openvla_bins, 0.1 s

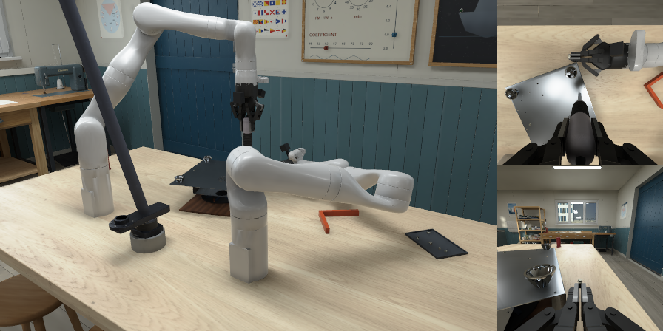R 64 2 1609, -79 -9 61, 61 -26 75, 2. L -5 -143 1452, 2 95 32, 80 18 -58, 31. Camera 599, -2 -95 -31

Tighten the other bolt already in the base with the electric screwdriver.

128 128 128 128 128 128 4 128 128 128 128 128 128 64
